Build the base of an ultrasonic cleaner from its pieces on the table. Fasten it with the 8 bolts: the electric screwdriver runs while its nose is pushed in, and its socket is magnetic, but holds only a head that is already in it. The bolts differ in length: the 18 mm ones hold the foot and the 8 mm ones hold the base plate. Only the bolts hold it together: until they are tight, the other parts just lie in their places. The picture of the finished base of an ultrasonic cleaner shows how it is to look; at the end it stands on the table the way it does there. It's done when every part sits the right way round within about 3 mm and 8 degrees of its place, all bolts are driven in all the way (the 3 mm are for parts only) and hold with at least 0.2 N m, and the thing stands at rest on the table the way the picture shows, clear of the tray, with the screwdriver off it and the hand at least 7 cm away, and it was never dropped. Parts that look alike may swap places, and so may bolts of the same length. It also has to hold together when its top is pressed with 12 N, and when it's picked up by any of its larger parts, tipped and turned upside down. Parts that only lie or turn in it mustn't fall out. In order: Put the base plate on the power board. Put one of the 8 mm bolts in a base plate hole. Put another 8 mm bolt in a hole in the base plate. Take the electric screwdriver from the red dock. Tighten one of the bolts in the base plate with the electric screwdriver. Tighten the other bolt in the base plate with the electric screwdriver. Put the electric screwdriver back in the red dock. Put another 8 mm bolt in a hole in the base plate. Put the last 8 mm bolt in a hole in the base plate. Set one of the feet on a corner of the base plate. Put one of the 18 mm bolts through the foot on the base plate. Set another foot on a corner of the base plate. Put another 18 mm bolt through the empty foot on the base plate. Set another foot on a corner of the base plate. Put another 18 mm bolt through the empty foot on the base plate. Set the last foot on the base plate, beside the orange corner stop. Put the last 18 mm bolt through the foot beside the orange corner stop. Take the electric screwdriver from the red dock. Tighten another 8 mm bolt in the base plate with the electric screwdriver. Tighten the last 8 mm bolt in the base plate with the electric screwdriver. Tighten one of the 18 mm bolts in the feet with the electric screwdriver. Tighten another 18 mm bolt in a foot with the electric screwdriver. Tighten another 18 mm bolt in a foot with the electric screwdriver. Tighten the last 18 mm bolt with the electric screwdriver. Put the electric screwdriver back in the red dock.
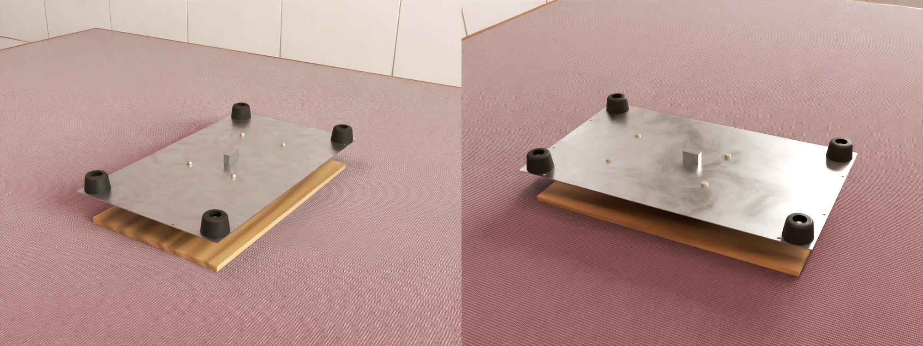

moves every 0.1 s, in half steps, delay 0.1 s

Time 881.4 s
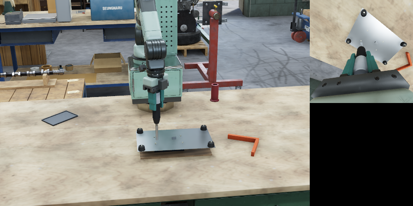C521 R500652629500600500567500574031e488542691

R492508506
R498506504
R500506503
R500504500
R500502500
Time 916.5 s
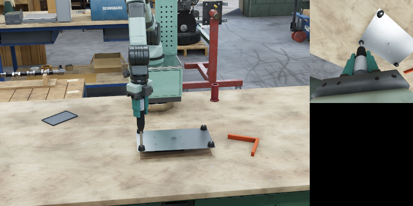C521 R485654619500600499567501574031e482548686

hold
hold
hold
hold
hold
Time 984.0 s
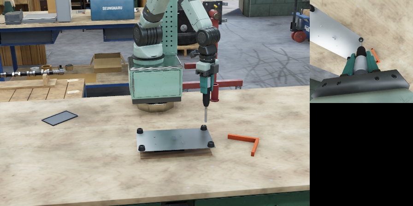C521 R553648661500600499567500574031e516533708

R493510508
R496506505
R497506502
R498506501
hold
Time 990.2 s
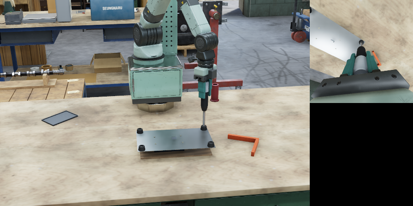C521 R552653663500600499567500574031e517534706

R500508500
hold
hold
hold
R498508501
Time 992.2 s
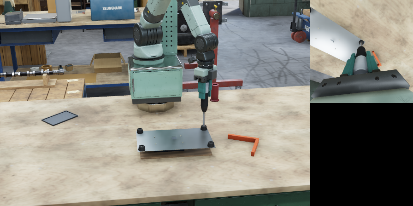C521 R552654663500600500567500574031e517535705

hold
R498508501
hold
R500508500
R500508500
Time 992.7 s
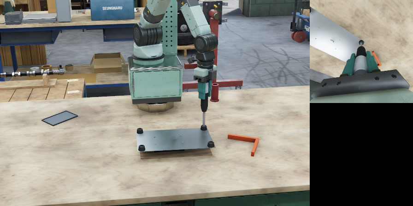C521 R552654663500600499567500574031e517535705

hold
hold
R500510500
hold
R498508501
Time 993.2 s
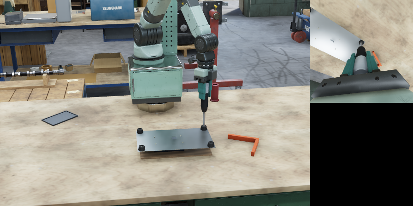C521 R552654663500600500567500574031e517535705

hold
hold
R500508500
hold
hold
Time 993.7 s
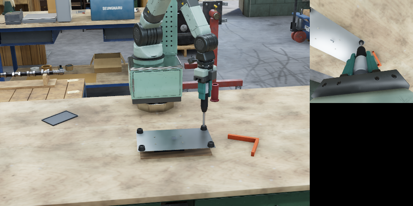C521 R552654663500600499567500574031e517535705

R500508500
hold
R500510500
hold
R498508501
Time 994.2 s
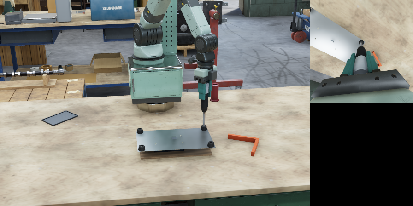C521 R552655663500600500567500574031e517535705

hold
hold
R500508500
hold
R500508500
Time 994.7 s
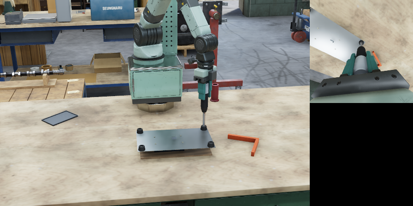C521 R552655663500600499567500574031e517535705

hold
R500510500
hold
hold
R498508501
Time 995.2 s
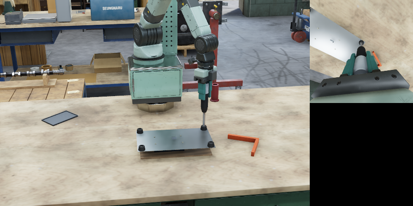C521 R552655663500600500567500574031e518535705

hold
hold
R500508500
hold
hold
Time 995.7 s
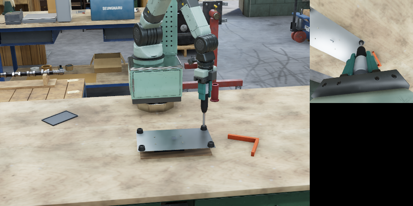C521 R552655663500600500567500574031e517535705

hold
hold
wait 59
R498500501
R500478503
R504460512500496500500
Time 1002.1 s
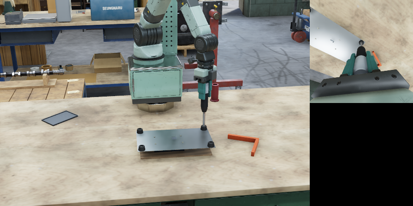C521 R552654663500600499567500574031e517535705

R514446529500488500500
R521452552500480500500
R525466576500472500500
R527478590500466500500
R528480594500464500500
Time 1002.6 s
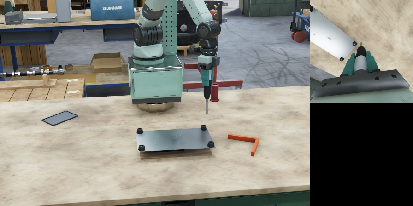C521 R557643679500600499550501586031e515526718

R524480592500466500500
R524484592501466502500
R526486591503464500500
R533486593502464499500
R535486593500466500500
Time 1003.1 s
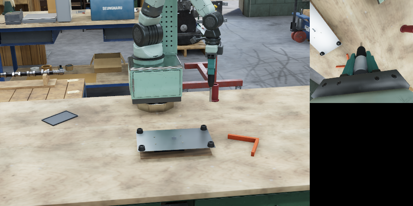C521 R565639705501600499518500598031e514521730

R529488591500466500500
R524492595500466500500
R522498596500466500500
R524502598501466502500
R524502598503466500500
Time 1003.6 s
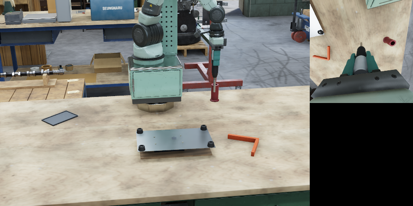C521 R572638731500600499486501599031e516520738

R521502597502466499500
R518502597500466500500
R518500600500464500500
R518500594502466499500
R518502587502468499500
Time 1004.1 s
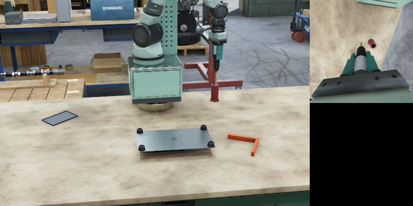C521 R577638758501600500455501589031e522521744

R515502576500472500500
R511502562501478502500
R509502541500486500500
R504502525500492500500
hold
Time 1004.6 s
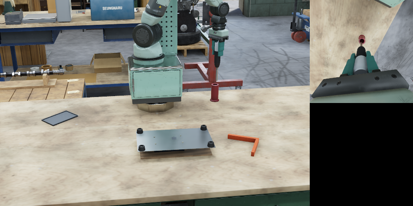C521 R580639772500600500439500579031e528523746

R501498502
hold
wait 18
R497498500
R492500496
R489508496
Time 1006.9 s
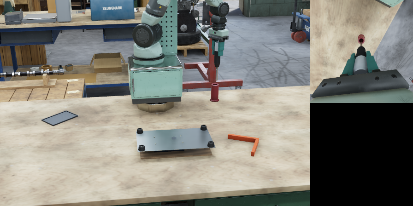C521 R580639772500600500439500579031e528523746

R492528499
R496544501
R498556501
R500560500
R500556500
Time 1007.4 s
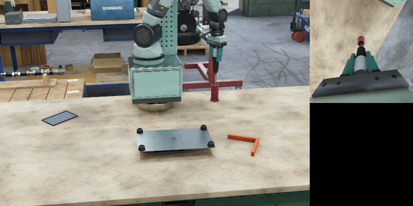C521 R578650772500600500439500579031e537527746

R500550500
R502538499
R503526500
R503510500
R500500500
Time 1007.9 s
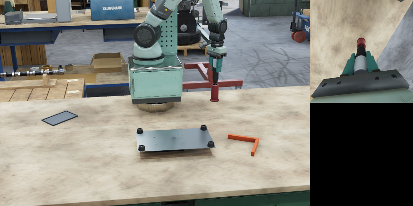C521 R578662772500600500439500579031e545532748

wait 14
R499498498
hold
R499498498
R499498498
R499498498
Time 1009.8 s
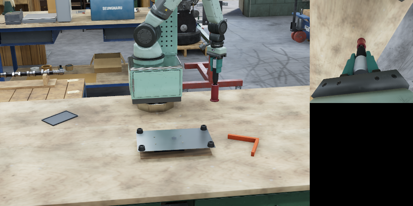C521 R578661771500600500439500579031e545532748

hold
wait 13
R500502500
R500504500
R500506500
R500508500
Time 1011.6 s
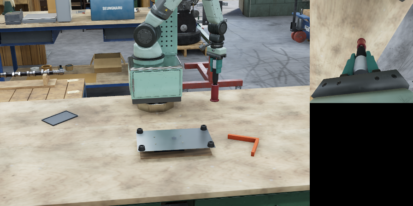C521 R578662771500600500439500579031e545533748

R499508498
R499508498
R500508500
R500508500
R500504500
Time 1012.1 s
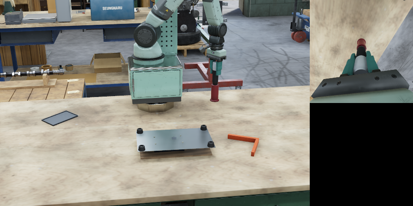C521 R578665771500600500439500579031e547534749

hold
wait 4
R499502498500500500531
hold
hold
hold
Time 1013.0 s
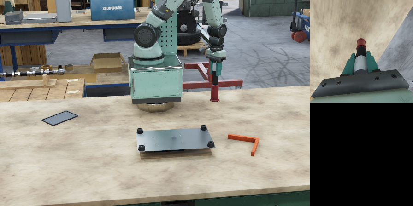C521 R578665771501600500439500579044e548534749

hold
hold
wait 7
R500498500
R500484500
R500466500
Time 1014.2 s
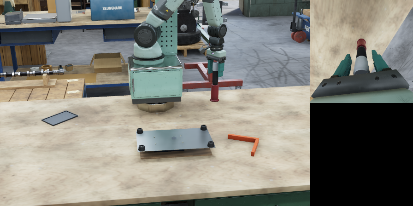C521 R578665771500600500439500579062e547533748

R500440500
R497420500
R497420500
R497430500
R500448500
